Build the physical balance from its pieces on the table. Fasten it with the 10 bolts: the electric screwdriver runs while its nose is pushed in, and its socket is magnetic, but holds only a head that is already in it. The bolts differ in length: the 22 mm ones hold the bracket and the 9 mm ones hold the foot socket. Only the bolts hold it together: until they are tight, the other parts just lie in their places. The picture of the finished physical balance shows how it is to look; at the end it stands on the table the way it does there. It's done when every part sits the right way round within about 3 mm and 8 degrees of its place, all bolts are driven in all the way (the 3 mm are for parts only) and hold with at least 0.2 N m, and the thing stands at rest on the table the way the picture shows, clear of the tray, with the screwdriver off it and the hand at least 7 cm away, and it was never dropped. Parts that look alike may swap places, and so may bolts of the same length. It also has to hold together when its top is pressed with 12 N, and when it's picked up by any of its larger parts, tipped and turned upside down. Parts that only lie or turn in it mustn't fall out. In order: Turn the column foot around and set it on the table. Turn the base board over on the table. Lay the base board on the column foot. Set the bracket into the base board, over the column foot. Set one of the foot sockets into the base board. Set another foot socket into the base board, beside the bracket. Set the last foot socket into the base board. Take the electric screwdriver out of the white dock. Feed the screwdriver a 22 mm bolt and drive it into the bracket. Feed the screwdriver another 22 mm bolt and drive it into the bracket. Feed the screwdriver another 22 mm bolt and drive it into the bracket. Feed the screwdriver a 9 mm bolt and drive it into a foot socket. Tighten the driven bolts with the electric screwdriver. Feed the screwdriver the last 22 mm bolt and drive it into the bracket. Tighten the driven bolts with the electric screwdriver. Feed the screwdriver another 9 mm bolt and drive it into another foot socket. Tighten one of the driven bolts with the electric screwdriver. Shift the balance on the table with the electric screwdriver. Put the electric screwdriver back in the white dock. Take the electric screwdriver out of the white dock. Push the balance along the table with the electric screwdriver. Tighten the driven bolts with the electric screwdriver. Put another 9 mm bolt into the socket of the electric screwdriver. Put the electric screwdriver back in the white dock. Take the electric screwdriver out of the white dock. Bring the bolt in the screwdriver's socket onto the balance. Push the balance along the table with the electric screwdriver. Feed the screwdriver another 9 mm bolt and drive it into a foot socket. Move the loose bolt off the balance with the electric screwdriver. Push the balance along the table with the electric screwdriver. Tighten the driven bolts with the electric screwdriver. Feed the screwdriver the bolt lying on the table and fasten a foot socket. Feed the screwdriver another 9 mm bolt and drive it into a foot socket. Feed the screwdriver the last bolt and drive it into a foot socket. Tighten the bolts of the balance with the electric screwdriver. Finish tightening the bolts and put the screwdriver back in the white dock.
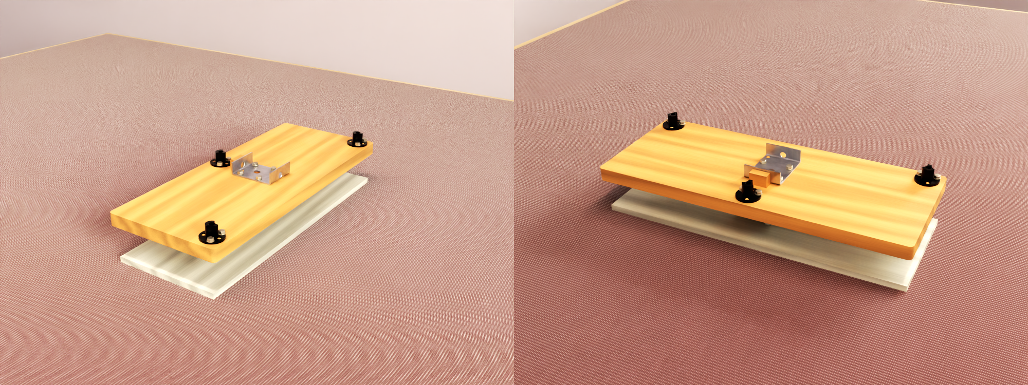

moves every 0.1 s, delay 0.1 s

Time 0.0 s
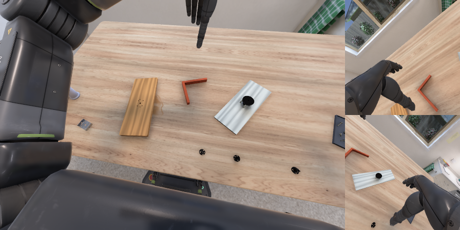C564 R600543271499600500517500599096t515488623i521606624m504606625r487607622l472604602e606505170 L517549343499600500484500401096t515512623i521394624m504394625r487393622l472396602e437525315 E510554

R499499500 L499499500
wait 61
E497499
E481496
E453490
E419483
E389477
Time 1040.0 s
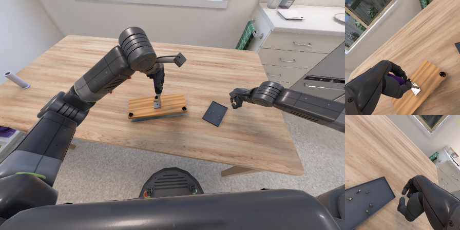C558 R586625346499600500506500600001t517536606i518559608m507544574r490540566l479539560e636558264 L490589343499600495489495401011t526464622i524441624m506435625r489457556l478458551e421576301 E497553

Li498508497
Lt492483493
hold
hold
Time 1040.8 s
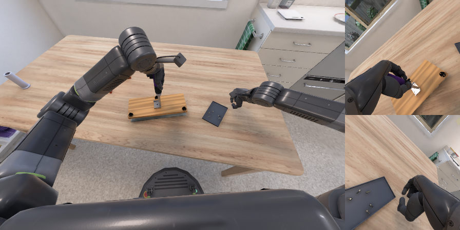C558 R586625346499600500506500600001t517536606i518559608m507544574r490540566l479539560e636558265 L490589343499600495489495401011t526464622i524441624m506435625r489457556l478458551e421576301 E497553

Lt496492498i499504499m500506498
L497501498t500501500i500501500m500501500e498494502
L497500498498500502500i500499500m500499500e497489503
L497498498498501503500t499501500i500499500m500499500
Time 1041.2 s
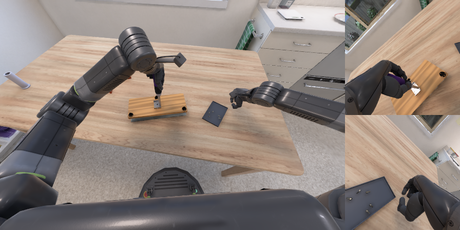C558 R586625346499600500506500600001t517536606i518559608m507544574r490540566l479539560e636558265 L490589343498600495489495401013t527465622i524440625m505434625r489457556l478458551e420576301 E497553

L498498499497501504500t498502500i499498500m500498500e499486504
L498498500498501503500t498503500i499498500m500498500
Lt493508501i499493500m500495500r500501502l500501501e497487502
L499499499t491510502i499493500r500500505l501503503
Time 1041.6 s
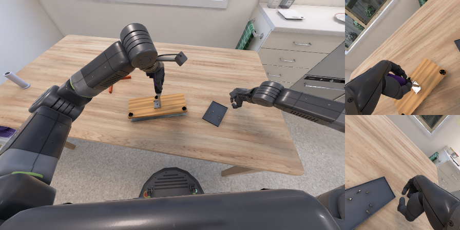C558 R586625346499600500506500600001t517536606i518559608m507544574r490540566l479539560e636558264 L490588343495600493488492401021t527469622i524435625m506431625r490457557l478458551e419570302 E497553

L499500499t489510502i500493500m501499500r500501506l501502505e497492501
L500501499t489507501i500498500m501502500r500501505l500501503
L499501499t490504500r500501506l500500502
Lm500501500r501500506l501501502
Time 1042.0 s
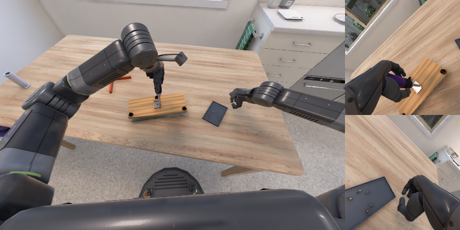C558 R583622350499600500506500600001t517536606i518559608m507544574r490540566l479539560e634555269 L487585347494600493488492401036t515480624i524428625m506428625r489458562l479461556e416565306 E497553

Lt497500500r501501507l501500502
Lt499498500r501501506
Lt501497500l500500501
Lt502497500r500501503l500500502
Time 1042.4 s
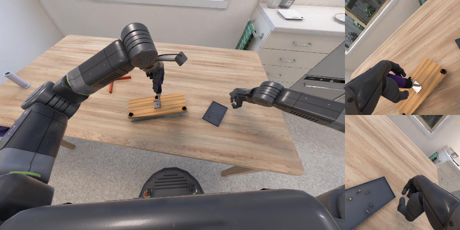C558 R583622350499600500506500600001t517536606i518559608m507544574r490540566l479539560e634555269 L487585347494600493488492401037t510481624i523429625m506429625r490460570l479461558e416565306 E497553

Lt503497500
Lt503497500
Lt503498500
Li500501500r500499495
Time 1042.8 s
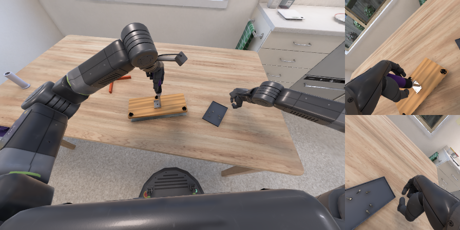C558 R583622350499600500506500600001t517536606i518559608m507544574r490540566l479539560e634555269 L487585347494600493488492401034t513478624i523429625m506429625r490461572l479461560e416565306 E497553

Lt502499500r499498495
L499501498t501499500i500501500m500502500r500499495
Li500504500m500505500
L499501498m500505500
